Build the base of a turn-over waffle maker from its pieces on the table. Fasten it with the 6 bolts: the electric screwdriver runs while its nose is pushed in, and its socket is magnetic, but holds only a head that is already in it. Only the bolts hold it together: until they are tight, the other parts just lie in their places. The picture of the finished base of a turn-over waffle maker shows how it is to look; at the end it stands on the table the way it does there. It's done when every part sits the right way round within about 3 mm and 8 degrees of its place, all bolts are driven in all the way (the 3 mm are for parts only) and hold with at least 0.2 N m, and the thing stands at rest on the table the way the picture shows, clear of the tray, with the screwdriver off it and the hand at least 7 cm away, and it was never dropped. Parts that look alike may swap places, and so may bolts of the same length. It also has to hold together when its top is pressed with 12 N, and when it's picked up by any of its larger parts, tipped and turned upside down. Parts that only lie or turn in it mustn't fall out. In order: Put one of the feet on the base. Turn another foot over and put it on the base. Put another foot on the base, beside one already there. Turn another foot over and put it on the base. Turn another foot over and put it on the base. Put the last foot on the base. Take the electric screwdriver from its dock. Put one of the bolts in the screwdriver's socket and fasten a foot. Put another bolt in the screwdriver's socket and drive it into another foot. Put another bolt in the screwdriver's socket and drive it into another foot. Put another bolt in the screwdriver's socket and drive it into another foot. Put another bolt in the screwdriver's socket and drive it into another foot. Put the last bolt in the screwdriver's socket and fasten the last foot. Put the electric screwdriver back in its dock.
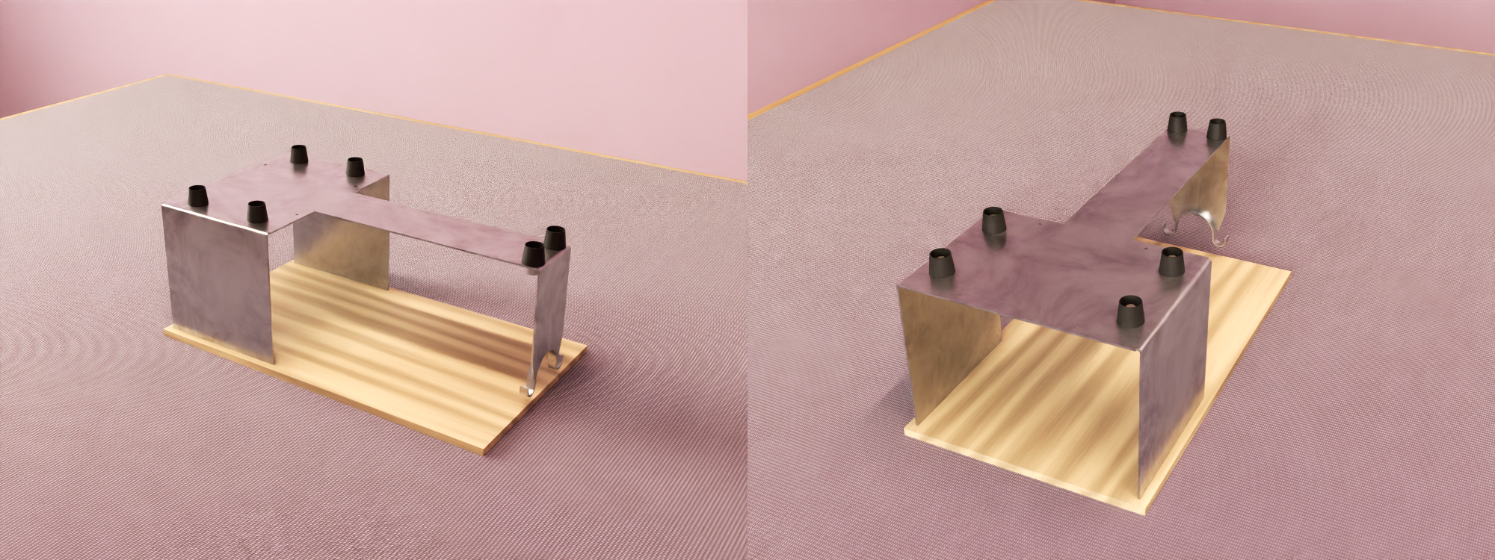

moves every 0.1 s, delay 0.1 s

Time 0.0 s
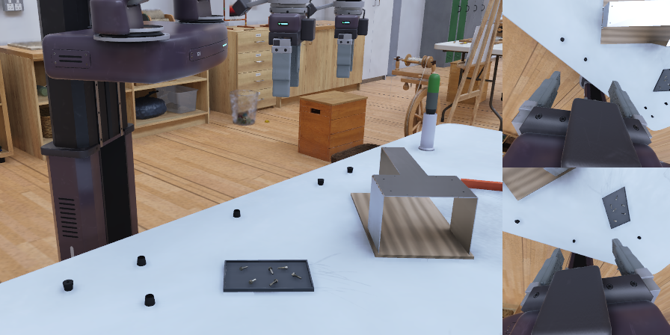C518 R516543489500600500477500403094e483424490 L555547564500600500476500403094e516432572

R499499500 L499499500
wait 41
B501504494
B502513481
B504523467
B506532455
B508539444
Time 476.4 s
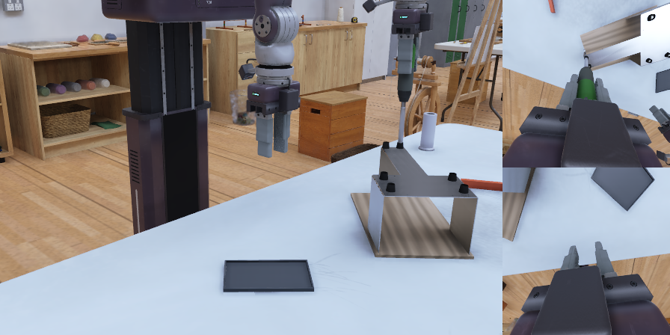C518 R510573493500600500430500428034e498448506 L586543546504600497448500414033e557428576

L501500501
L500500500
L499499499
L498499499
L497499499
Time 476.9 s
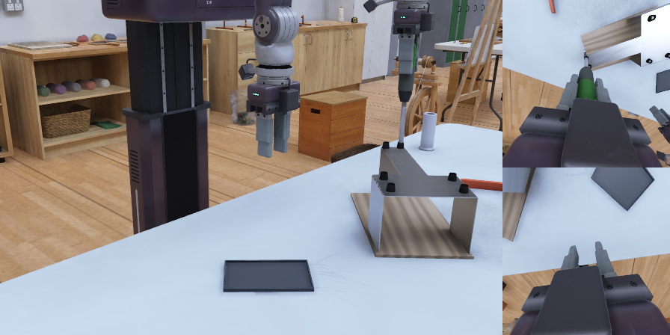C518 R510573493500600500430500428034e498448506 L586543546504600498448500414033e557428576

L497500501
L498500503
L499500504
L500500503
L501500502
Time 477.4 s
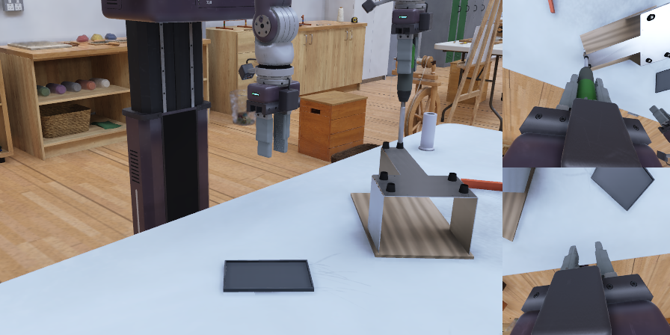C518 R510573493500600500430500428034e498448506 L586543547504600497448500414033e557428576

L502500501
L500500500
hold
hold
L499500500
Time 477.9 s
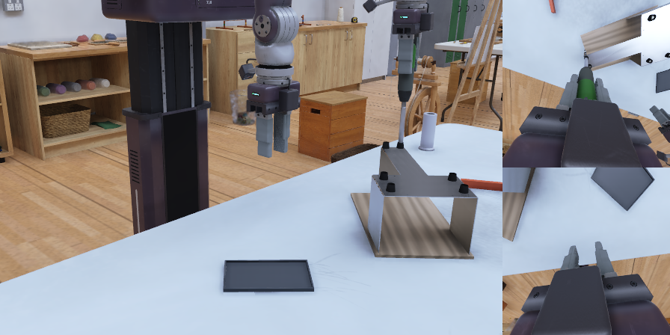C518 R510573493500600500430500428034e498448506 L586543547504600498448500414033e557428576

hold
hold
hold
hold
hold
L499499500
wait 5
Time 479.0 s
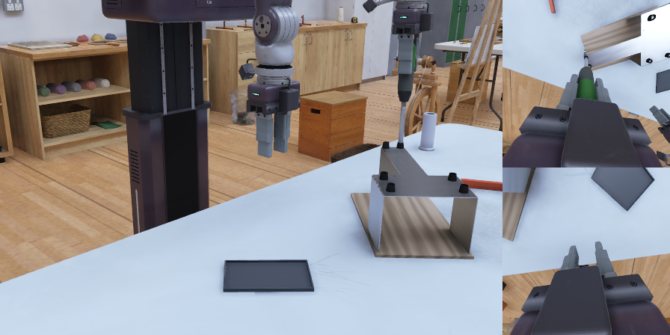C518 R510573493500600500430500428034e498448506 L586543546504600498448500414033e557428576

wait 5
L500499502
L500499503
L500499503
L500499501
L500499499
L499499498
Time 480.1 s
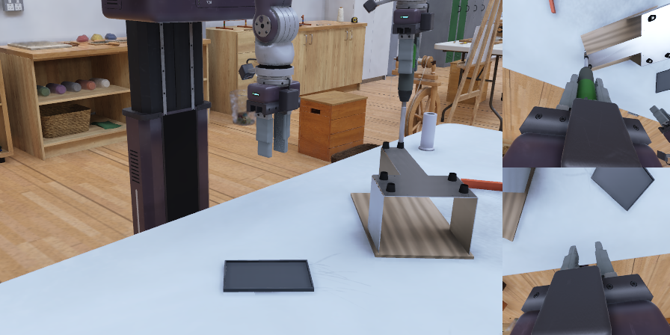C518 R510573493500600500430500428034e498448506 L587543547504600497448500414033e557428577

L498500498
L498500499
L497499501
L497499502
L498499503
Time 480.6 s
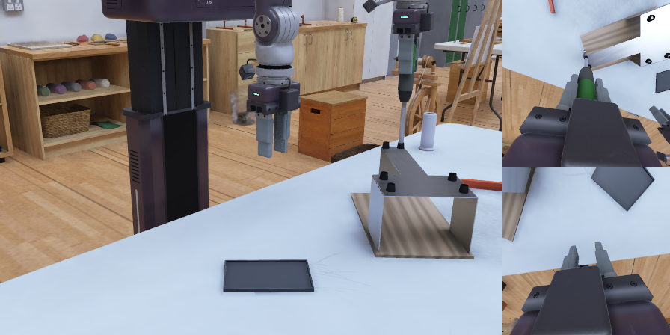C518 R510573493500600500430500428034e498448506 L586543546504600498448500414033e557428576

L500499504
L501499503
L501499501
L501501500
L500501499
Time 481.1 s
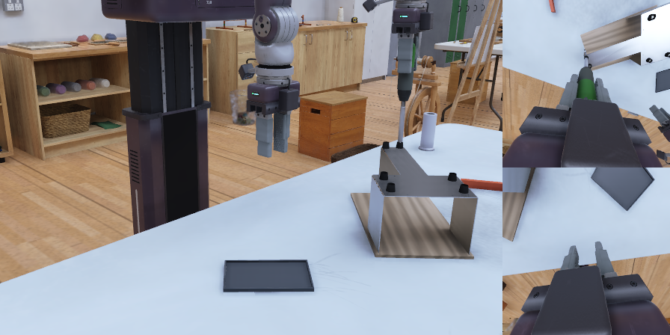C518 R510573493500600500430500428034e498448506 L586543547503600497448500414033e557428577

hold
hold
hold
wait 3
L499499500
hold
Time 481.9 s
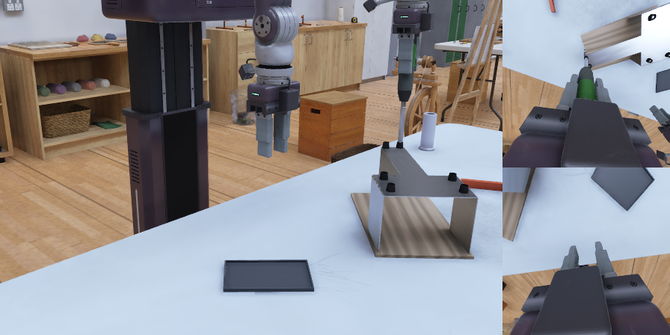C518 R510573493500600500430500428034e498448506 L586543547503600498448500414033e557428576

hold
hold
hold
hold
hold
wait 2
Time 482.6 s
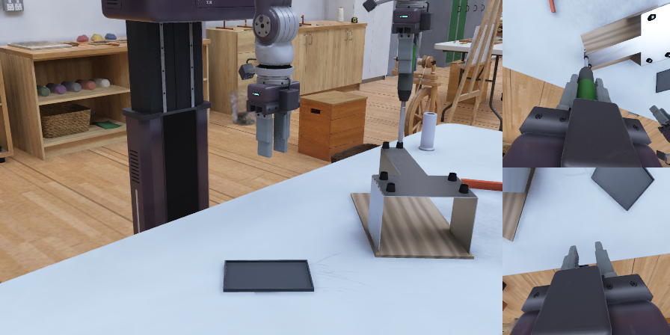C518 R510573493500600500430500428034e498448506 L586543546504600498448500414033e557428576

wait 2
L499499501
L499497501
hold
L500497500
hold
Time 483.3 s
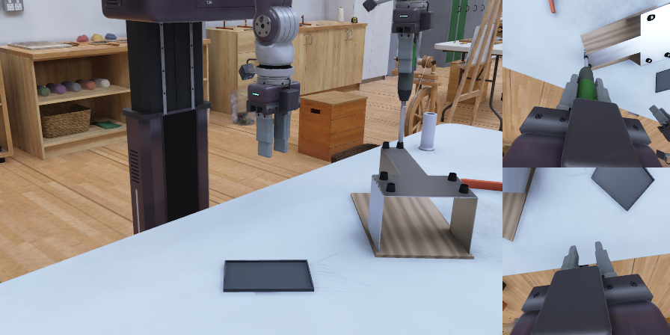C518 R510573493500600500430500428034e498448506 L586543546504600498448500414033e557427576

L500498499
L500499499
L500500500
L500501501
L499500501
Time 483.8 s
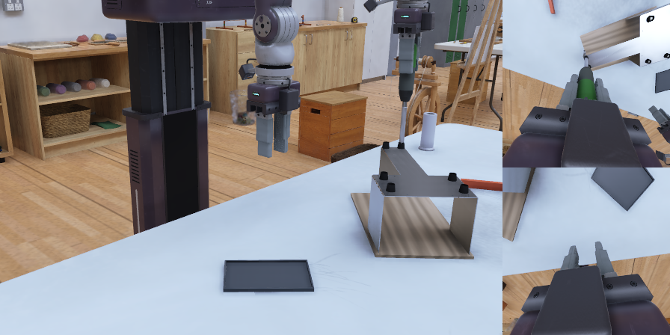C518 R510573493500600500430500428034e498448506 L587543546504600498448500414033e557428576

hold
hold
hold
hold
hold
L499499501
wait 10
L499500500
hold
L499501500
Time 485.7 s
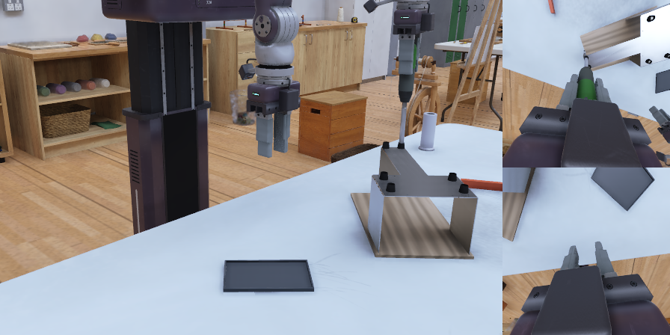C518 R510573493500600500430500428034e498448506 L586543546504600498448500414033e557428576

L500502501
L500503501
L499503501
L499503500
hold
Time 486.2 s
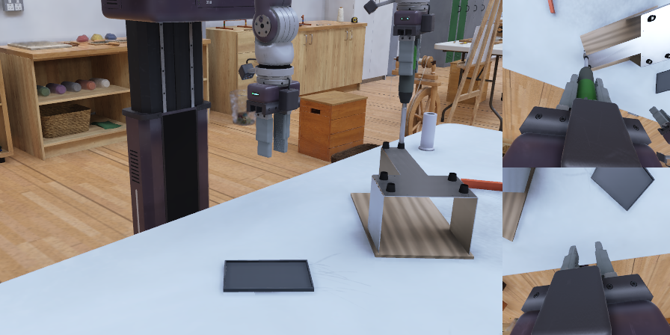C518 R510573493500600500430500428034e498448506 L586544546504600498448500414033e557429576

hold
L499502501
hold
hold
L499502501
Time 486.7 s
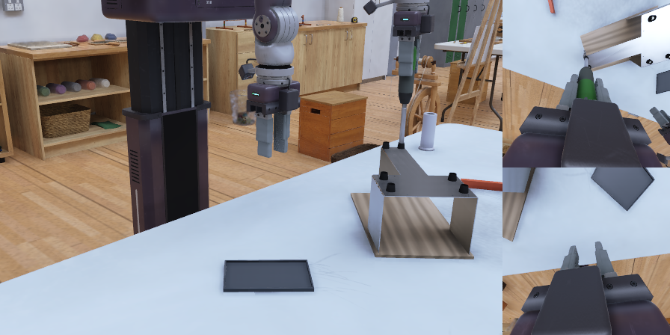C518 R510573493500600500430500428034e498449506 L586544546504600498448500414033e557429575

hold
hold
hold
hold
hold
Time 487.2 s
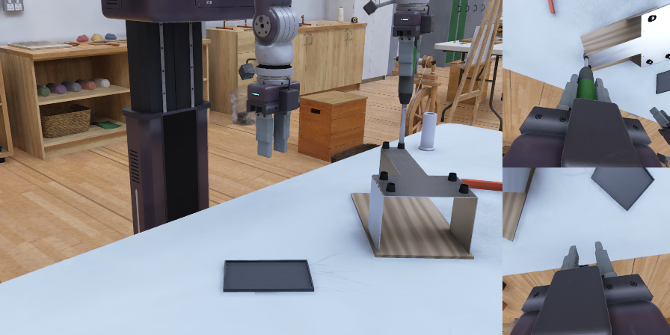C518 R510573493500600500430500428034e498448506 L586544546504600498448500414033e557429575

hold
hold
hold
hold
hold
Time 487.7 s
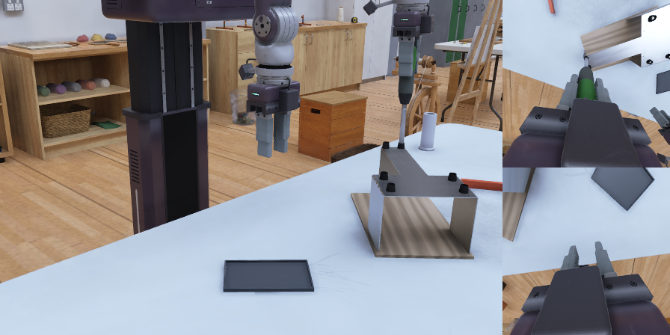C518 R510573493500600500430500428034e498448506 L586544546504600498448500414033e557429575

hold
hold
hold
L499502501
L499503501
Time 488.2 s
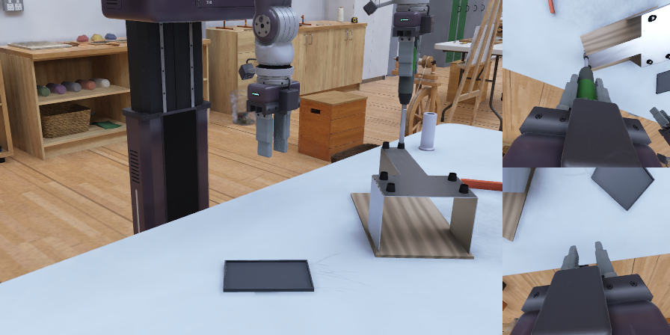C518 R510573493500600500430500428034e498448506 L586544546504600498448500414033e558429575

hold
hold
L499502501
hold
hold
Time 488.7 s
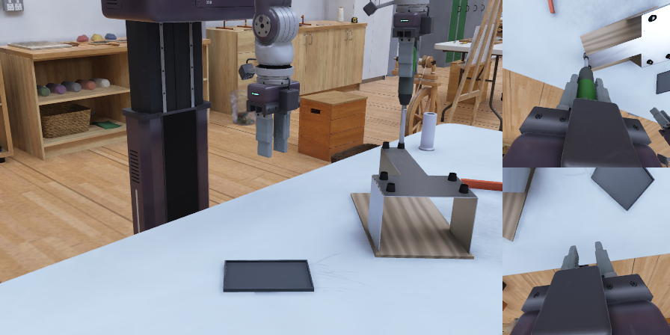C518 R510573493500600500430500428034e498448506 L586545546504600498448500414033e558429575

L499502501
hold
L499503501
hold
hold
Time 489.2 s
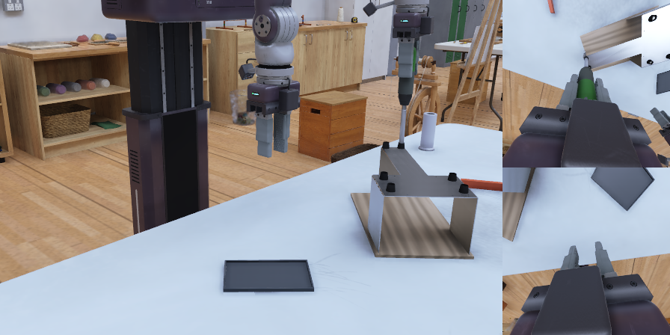C518 R510573493500600500430500428034e498448506 L586545546504600498448500414033e558430575

hold
hold
hold
hold
L499502501
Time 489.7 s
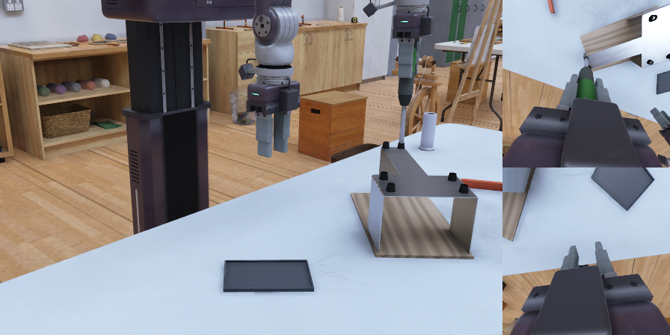C518 R510573493500600500430500428034e498448506 L586545546504600498448500414033e558430575

hold
hold
L499502501
hold
L499503501
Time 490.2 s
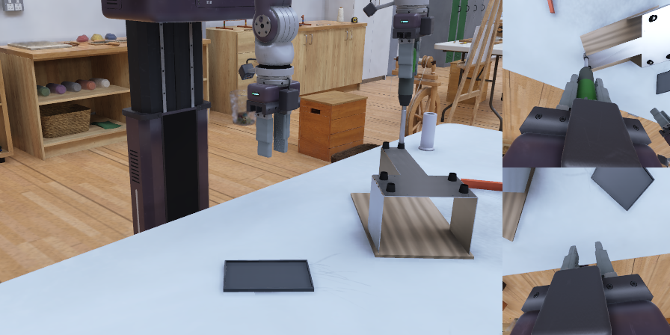C518 R510573493500600500430500428034e498448506 L586545546504600498448500414033e558430575

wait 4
L499501501
L499499501
L499498501500499500500
L499498501500497500500
L499499501499497500500
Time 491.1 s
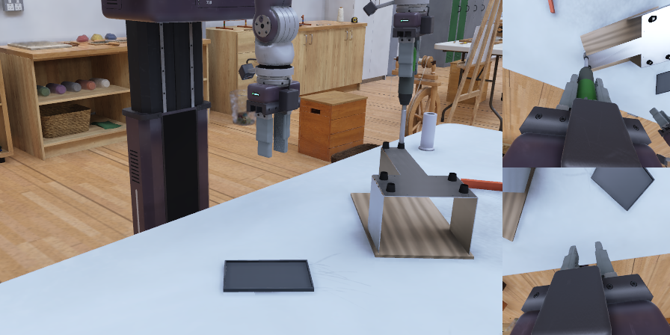C518 R510573493500600500430500428034e498448506 L586545546504600498449500414033e558429575

hold
L500499501
hold
hold
L499499501500500500500
